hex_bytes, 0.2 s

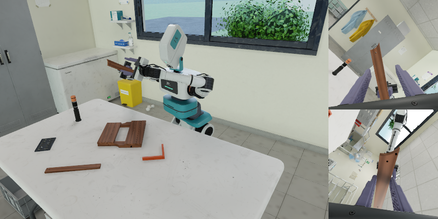R -260 453 1559, 36 -20 -91, 39 -86 34, 35. L -256 369 1406, -73 -2 69, 37 -85 38, 66. Base. Camera 875, -2 44 90, 100 4 0

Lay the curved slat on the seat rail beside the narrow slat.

7B68787D278D7B27F4D788008008008008008007B4800800800
